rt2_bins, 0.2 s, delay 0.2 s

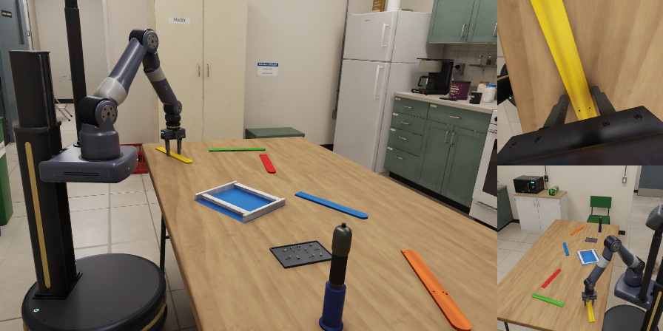R 287 354 15, 0 -1 -100, 79 62 -1, 49. Base. Camera 574 -1419 522, 5 95 -30, 100 -4 4

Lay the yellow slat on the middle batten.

0 128 129 128 128 128 128 143 128 128 128
